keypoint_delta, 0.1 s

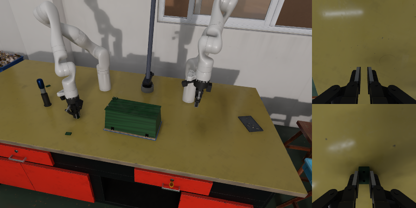R -466 780 960, 0 100 0, 43 0 91, 17. L 247 577 849, -2 100 0, 23 0 97, 11. Camera 809, 3 58 82, 100 -5 0

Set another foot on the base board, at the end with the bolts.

R501475496514500517502499486 L491492496469497541469499474
